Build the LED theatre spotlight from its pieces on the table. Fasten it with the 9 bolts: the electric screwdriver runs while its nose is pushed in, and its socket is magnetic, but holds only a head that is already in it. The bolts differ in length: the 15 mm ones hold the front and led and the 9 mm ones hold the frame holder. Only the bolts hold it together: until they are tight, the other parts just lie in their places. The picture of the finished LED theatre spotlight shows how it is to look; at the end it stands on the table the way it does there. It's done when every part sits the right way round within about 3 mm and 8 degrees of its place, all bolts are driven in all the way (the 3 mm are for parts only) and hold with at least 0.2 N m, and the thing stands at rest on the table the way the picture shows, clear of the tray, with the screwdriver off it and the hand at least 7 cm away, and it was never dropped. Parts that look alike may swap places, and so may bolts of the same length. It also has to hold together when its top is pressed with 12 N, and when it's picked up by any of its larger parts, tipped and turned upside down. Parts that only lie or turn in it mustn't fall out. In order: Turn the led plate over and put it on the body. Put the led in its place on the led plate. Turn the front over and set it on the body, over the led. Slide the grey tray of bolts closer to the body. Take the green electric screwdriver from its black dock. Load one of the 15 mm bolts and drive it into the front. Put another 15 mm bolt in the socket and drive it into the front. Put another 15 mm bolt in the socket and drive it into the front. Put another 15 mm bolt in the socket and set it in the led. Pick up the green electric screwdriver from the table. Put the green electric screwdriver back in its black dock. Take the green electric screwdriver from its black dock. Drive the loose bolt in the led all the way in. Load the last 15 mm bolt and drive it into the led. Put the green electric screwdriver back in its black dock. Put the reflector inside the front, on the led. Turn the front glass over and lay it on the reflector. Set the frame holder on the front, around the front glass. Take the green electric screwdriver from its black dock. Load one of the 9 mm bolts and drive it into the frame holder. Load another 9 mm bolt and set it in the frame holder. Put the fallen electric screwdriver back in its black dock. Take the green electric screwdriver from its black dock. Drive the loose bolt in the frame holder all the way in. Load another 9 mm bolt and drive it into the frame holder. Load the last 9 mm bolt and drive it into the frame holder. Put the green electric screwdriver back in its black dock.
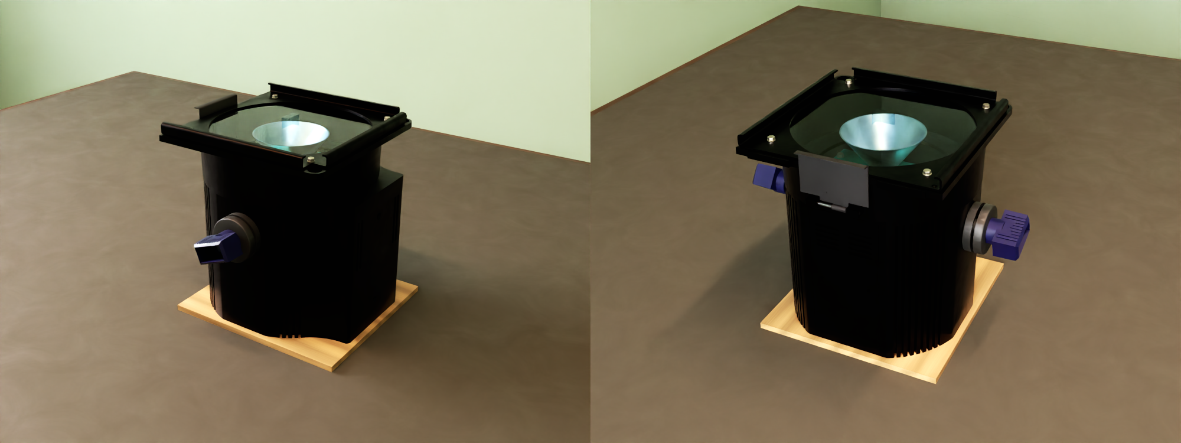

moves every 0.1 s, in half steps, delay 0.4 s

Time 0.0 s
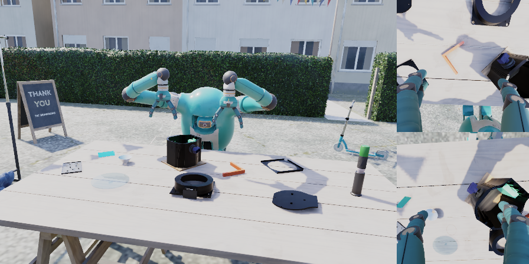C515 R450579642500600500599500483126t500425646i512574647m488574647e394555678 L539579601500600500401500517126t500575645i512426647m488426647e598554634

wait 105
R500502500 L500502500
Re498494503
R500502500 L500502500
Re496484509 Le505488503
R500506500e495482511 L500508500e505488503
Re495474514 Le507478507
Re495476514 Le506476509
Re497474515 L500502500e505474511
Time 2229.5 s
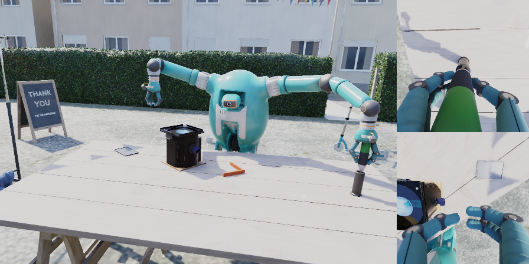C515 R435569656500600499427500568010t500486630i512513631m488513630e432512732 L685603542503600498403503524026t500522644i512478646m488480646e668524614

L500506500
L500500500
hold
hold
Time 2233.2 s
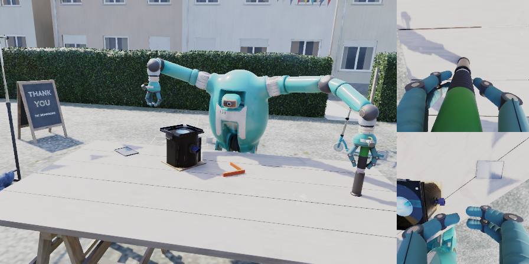C515 R435569657500600499427500568010t500486630i512513631m488513630e432511732 L685607542503600498403503524041t500529645i512470647m488472646e667525613

Lt500501500
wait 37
R494494505 L500490500
R484488513 L499478502
R468478524 L499456502
R456472532 L497438500
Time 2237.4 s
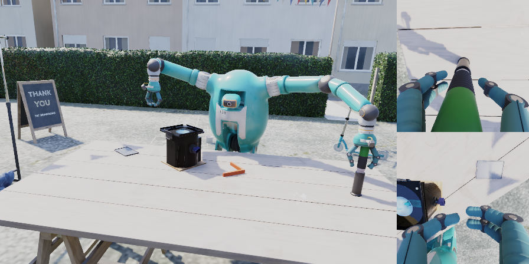C515 R435568657500600499427500568010t500486630i512513631m488513630e432511732 L685607542503600497403503524055t500537645i512464646m488465647e667525613

R459476530 L497426500
R472484522 L499426502
R486492510 L499426502
R495496504 L499426502
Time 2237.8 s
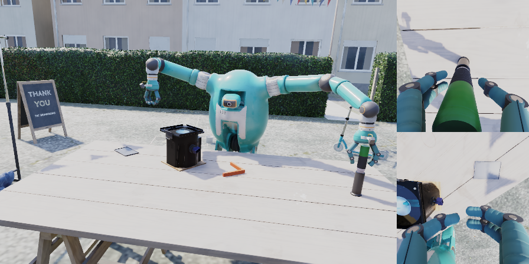C515 R432566659500600499426500568010t500486630i512513631m488513630e432511735 L685602543503600497403503524055t500537645i512464646m488465647e668523614

L516436519
L540448540
L545464544
L535476534
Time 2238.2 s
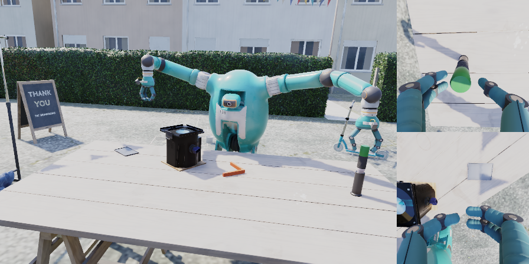C515 R425562664500600499426501568010t500486630i512513631m488513630e433510739 L684586543503600497403503524055t500537645i512464646m488465647e670517617

L517486517
L505494506
hold
R500500500
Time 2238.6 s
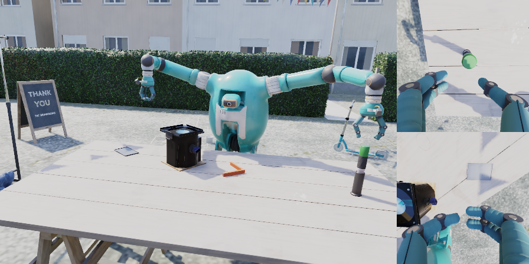C515 R425562664500600499426500568010t500486630i512513631m488513630e433510739 L691574549503600497403503524055t500537645i512464646m488465647e675513624

hold
hold
hold
hold
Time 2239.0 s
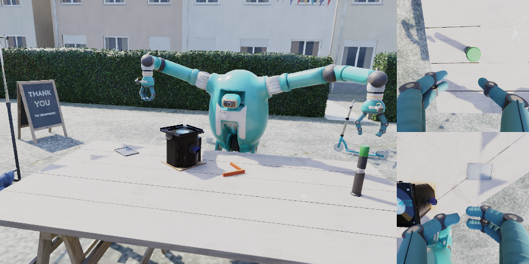C515 R425562664500600499427500568010t500486630i512513631m488513630e433510739 L693572552503600497403503524055t500537645i512464646m488465647e677512627

hold
hold
hold
hold
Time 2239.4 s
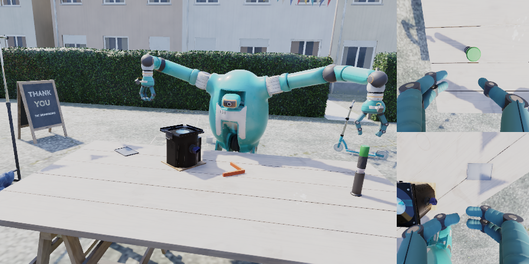C515 R425562664500600499427500568010t500486630i512513631m488513630e433510739 L693572552503600497403503524055t500537645i512464646m488465647e677512627

hold
hold
hold
hold
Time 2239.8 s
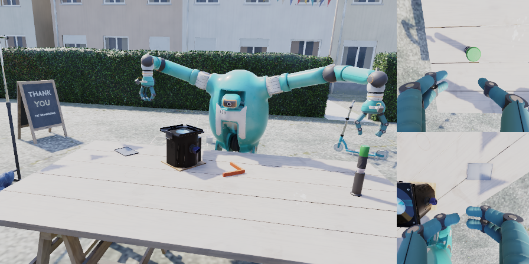C515 R425562664500600499427500568010t500486630i512513631m488513630e433510739 L693572552503600497403503524055t500537645i512464646m488465647e677512627

done
